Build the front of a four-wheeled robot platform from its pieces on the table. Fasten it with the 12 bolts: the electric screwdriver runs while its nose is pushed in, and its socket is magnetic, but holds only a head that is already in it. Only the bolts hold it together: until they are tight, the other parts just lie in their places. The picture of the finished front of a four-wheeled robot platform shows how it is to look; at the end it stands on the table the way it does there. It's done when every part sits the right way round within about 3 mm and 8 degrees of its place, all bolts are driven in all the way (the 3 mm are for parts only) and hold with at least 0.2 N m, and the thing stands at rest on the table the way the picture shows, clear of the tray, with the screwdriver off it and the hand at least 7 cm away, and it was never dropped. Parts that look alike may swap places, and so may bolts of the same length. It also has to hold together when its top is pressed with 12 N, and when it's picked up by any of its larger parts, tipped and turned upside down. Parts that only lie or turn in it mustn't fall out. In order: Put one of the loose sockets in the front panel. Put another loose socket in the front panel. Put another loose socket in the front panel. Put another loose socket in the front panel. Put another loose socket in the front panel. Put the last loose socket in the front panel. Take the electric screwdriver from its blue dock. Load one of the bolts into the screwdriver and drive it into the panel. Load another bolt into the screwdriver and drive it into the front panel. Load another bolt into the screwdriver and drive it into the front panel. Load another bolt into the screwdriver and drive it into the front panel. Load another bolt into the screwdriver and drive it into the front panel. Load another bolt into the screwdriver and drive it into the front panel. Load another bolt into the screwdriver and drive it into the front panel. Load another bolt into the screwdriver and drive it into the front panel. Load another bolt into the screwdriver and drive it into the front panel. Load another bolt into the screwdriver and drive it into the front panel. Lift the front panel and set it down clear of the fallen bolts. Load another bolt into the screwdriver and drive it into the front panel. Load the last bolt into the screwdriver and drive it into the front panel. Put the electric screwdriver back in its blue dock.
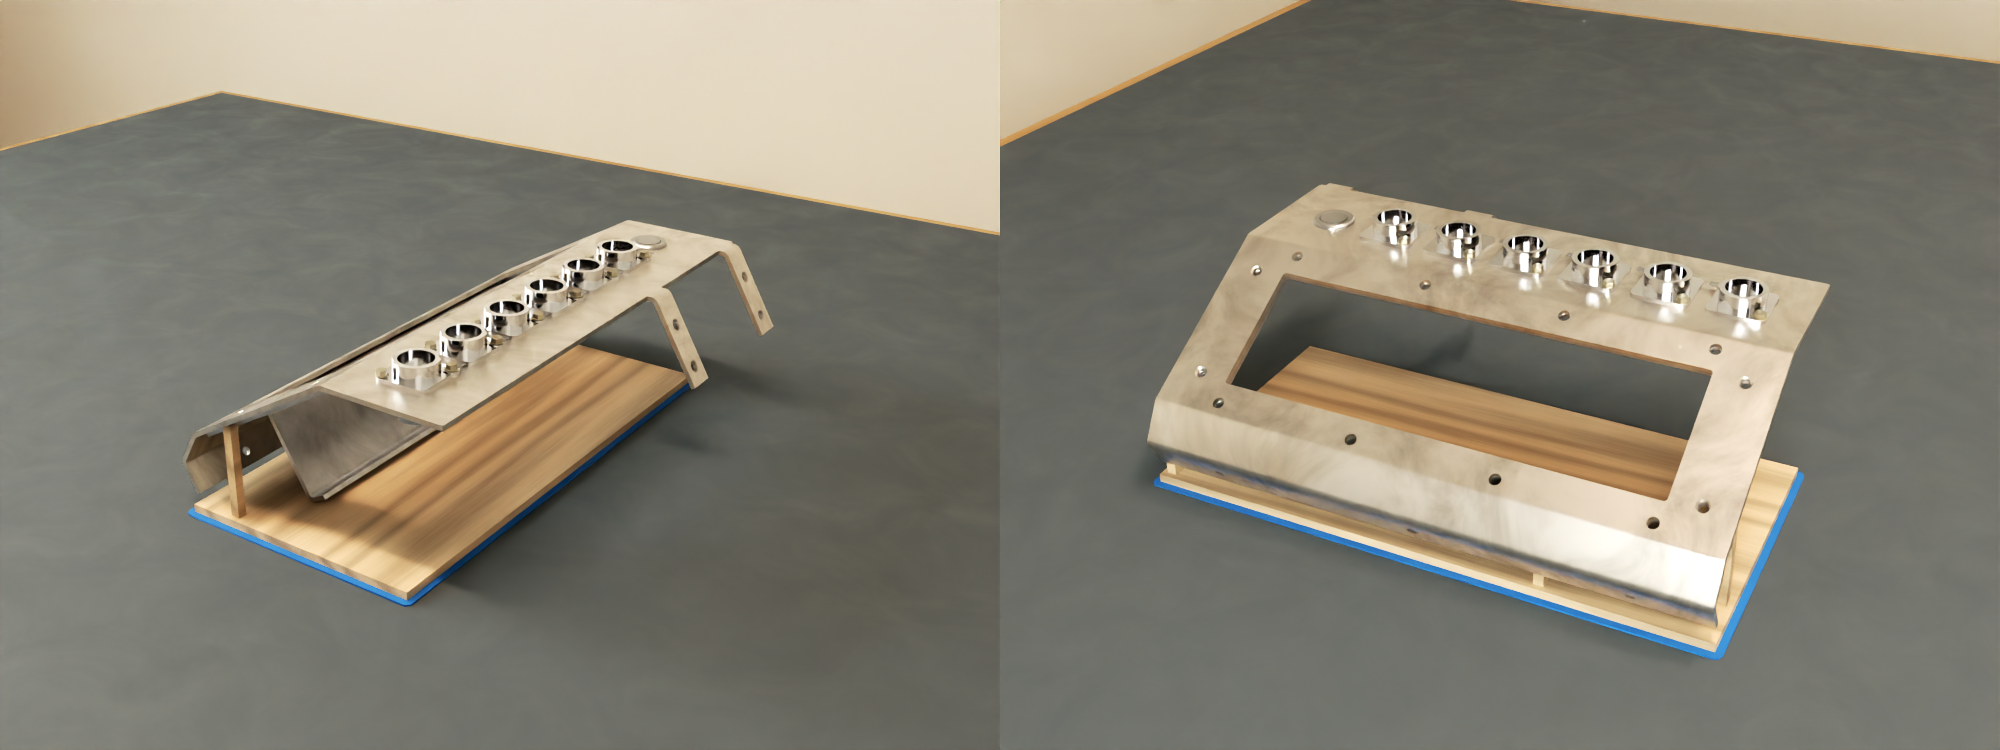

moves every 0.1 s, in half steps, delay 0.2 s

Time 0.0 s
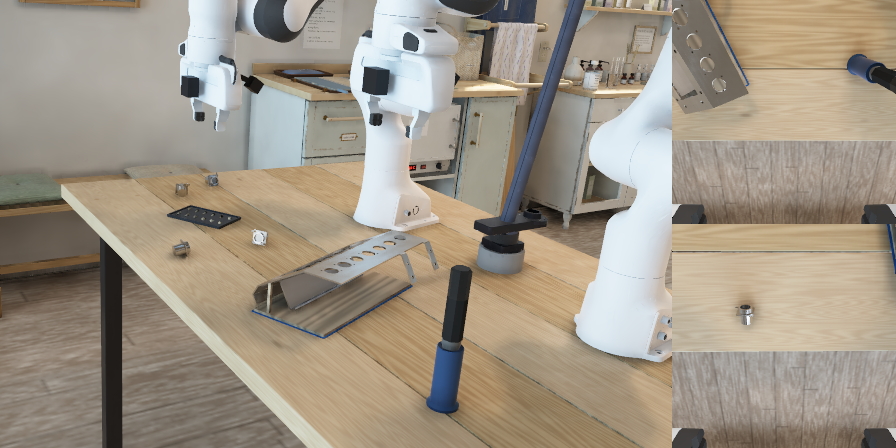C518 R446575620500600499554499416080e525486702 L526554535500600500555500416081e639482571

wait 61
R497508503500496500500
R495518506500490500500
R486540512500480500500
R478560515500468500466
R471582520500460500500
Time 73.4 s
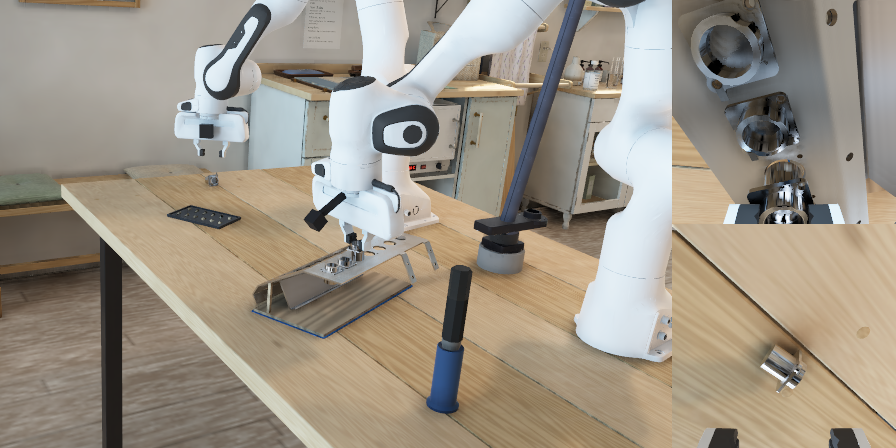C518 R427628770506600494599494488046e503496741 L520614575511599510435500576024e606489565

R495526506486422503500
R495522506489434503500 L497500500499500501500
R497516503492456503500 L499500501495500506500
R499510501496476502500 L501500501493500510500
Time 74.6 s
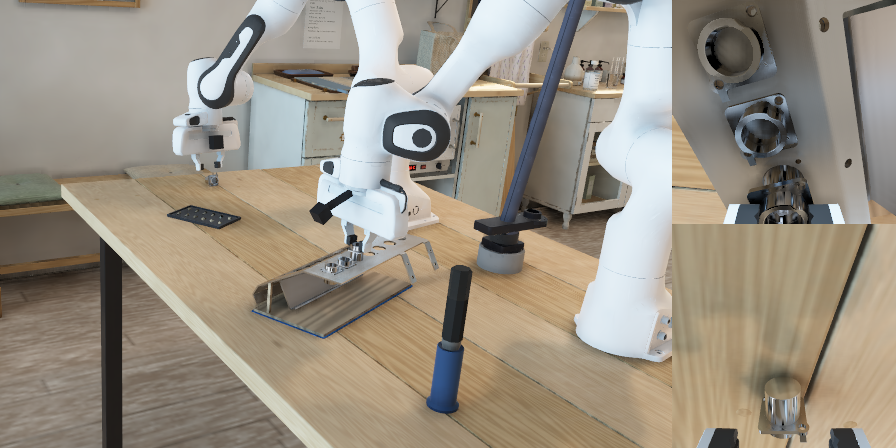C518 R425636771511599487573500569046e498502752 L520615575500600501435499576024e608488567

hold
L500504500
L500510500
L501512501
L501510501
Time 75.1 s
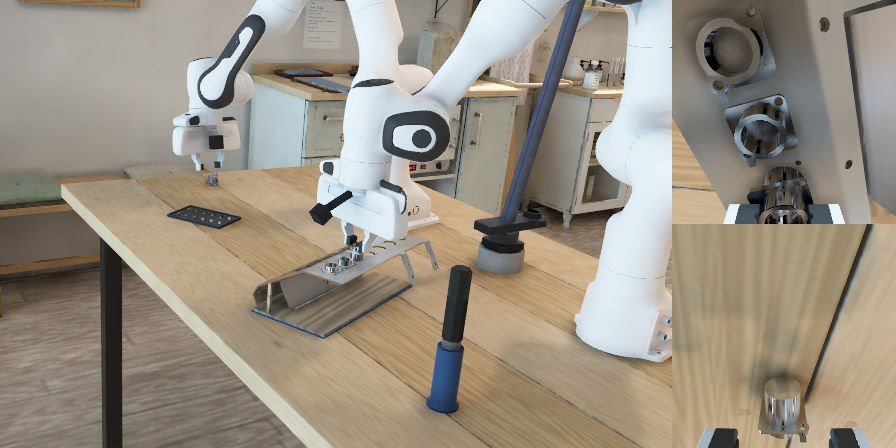C518 R425636771511599488573500569046e498502752 L520616575500600501435499576024e608489567

L500508500
L500510500
L499508501
L500506500
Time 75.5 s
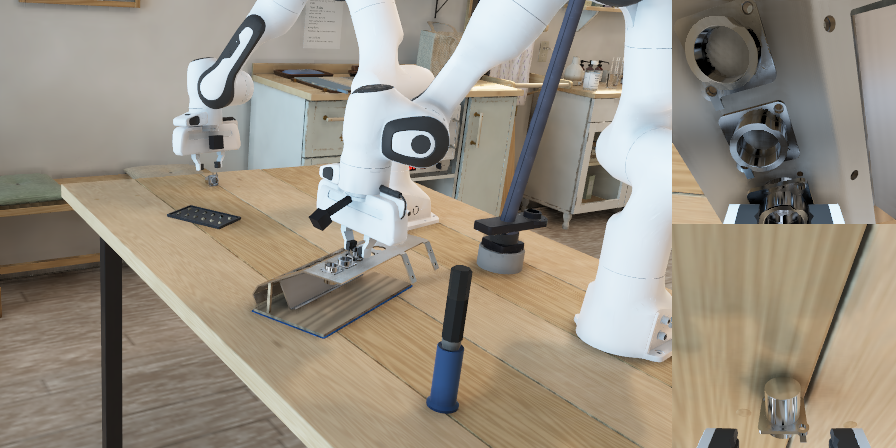C518 R425636771511599488573500569046e498502752 L520618575500600501435499576024e606489566

L499504501
L500506500
L501506501
L500500500
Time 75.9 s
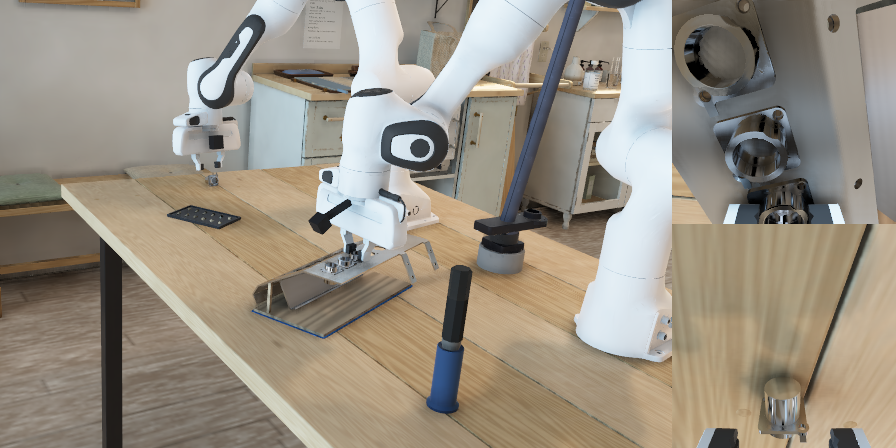C518 R425636771511599488573500569046e498502752 L520619575500600501435499576024e605490566

hold
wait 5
R500502500 L500500500500500500515
R501510499 L499500501500500500508
R501522496
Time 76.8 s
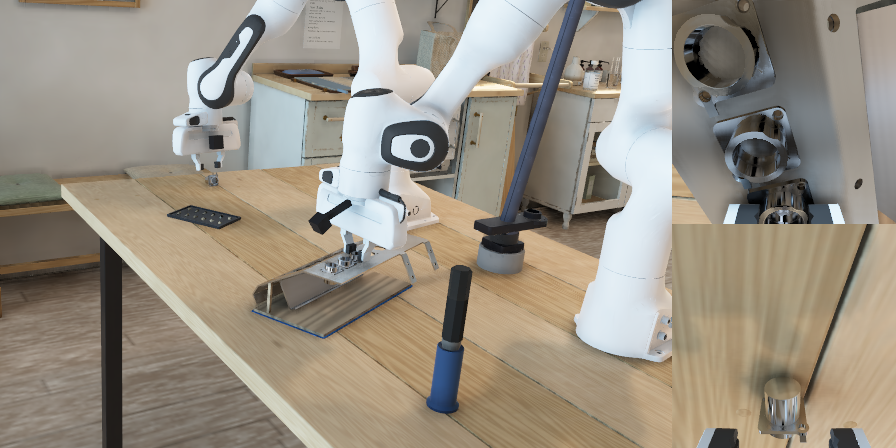C518 R425636771511599488573500569046e498502752 L520619575500600501435499576024e605490566

R504532496
R504534496
R506528497
R504522496499500501460 L501498499
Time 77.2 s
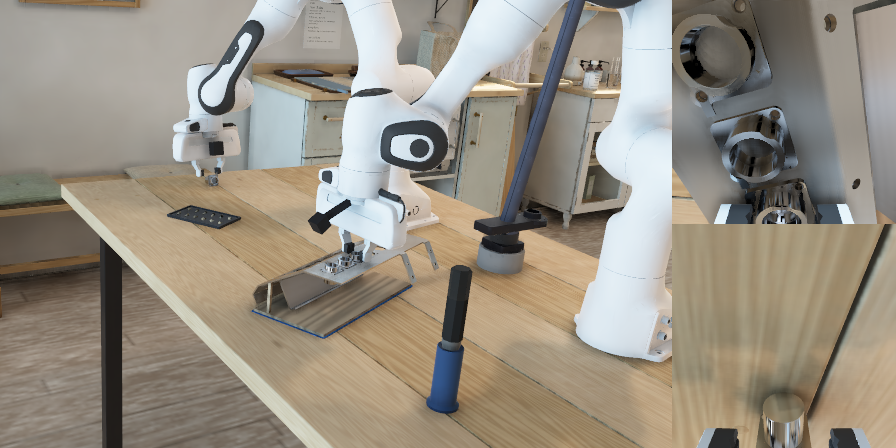C518 R426641771512599487573500569046e497504753 L519619575500600501435499576032e605490566

R501512499499500501460 L501490499
R501504499500500500460 L500480500
R500498500500500500461 L500470500
L500466500
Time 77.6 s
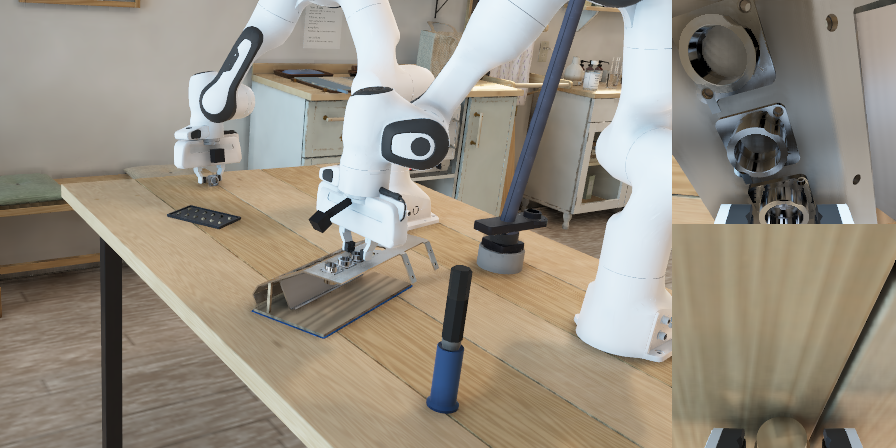C518 R426645770511598487573501569032e495507754 L520618575500600501435499576032e606490566

L500470500
R500500500 L500478500
hold
hold
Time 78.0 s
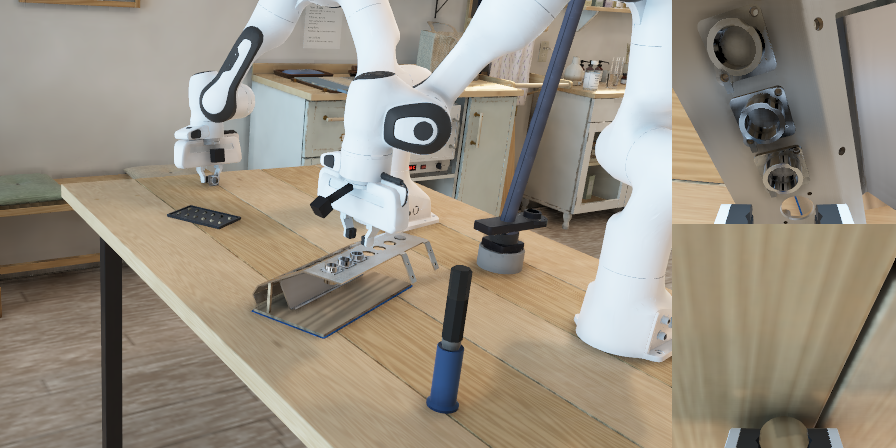C518 R426645770511598487573501569022e495507754 L520612575500600501435499576032e611488567

hold
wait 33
L500500500500500500505
R500490500
R501474499 L500498500501498499500
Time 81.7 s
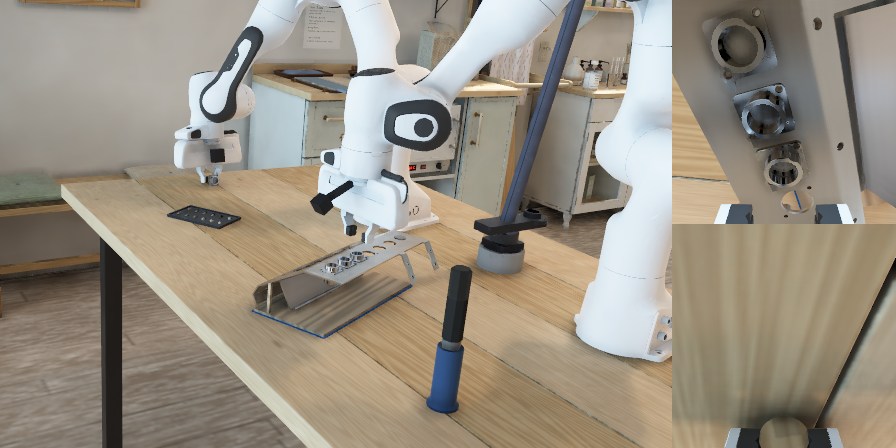C518 R426645770511598487573501569022e495507754 L520611575500600501435499576032e612487568

R501450493 L500496500503496500500
R502430483500502497500 L500496500503494500500
R502432456498502496500 L503496500503494500500
R508452420495502493500 L503496500504492501500
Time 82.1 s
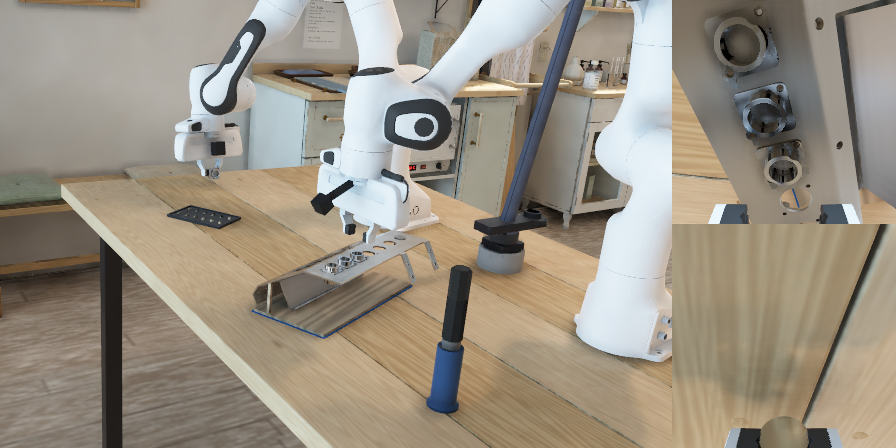C518 R427636768511599487573501568022e499501750 L520610575500600503433498574037e612487568

R513472398494502489500 L503494500506488503500
R511478393494504489500 L501492499507486501503
R513480395494504489500 L499488499508484500500
R517478393494504489500 L500488497510484501500
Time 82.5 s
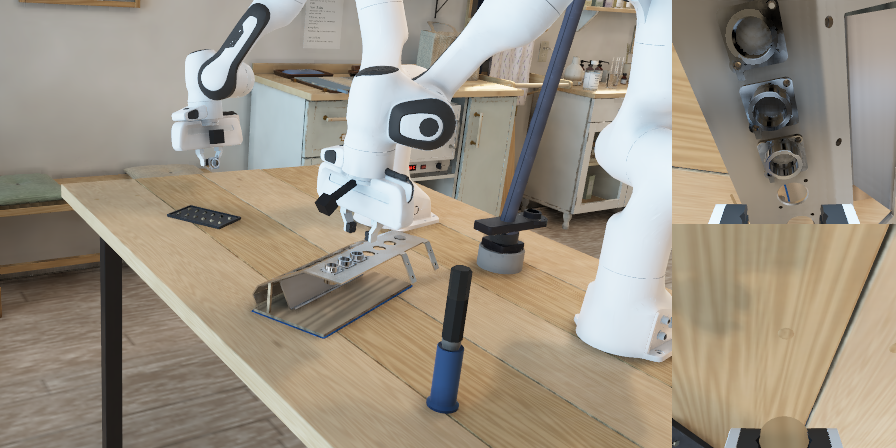C518 R429629752516597484575499567022e503496744 L520609575499600506428495570037e613487568

R523478393494504489500 L501486499511482500494
R521478392494502492500 L503486500511478500500
R524480391493502490500 L501484501513478501500
R527480391494504489500 L501486501514478499504
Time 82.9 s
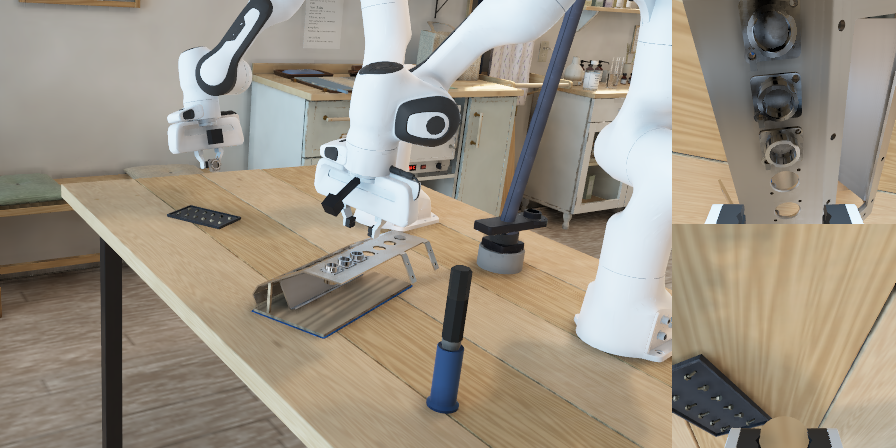C518 R433624729523595480577496564022e505492735 L520607575498599513420490559040e615486568

R531480393494504489500 L501486499514478497500
R534482392494502492500 L501484499514476497500
R538482394493502490500 L501484499514476497500
R544480396494504489500 L501484499514478497500
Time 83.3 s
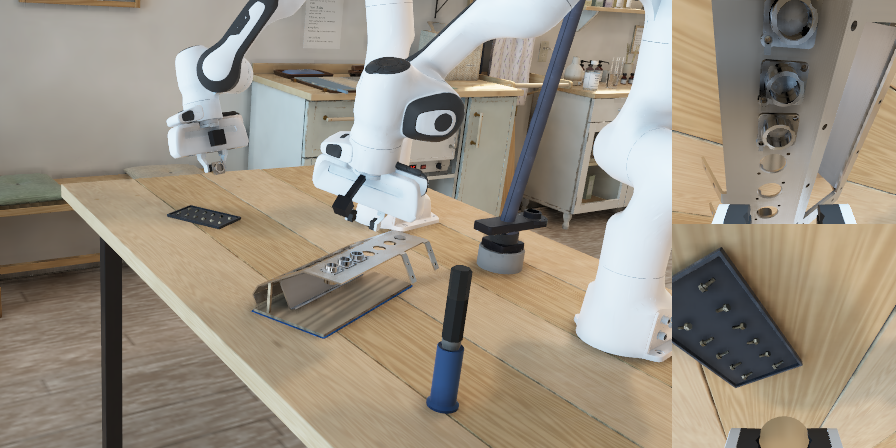C518 R439620706528593475578493562022e509490727 L521603575496597523411486543034e618485568

R545480398494504489500 L501484499514478497500
R543480398494504489500 L501484499515478495500
R541480399494502489500 L503484497515478495500
R543482401494502489500 L503484497515478495500
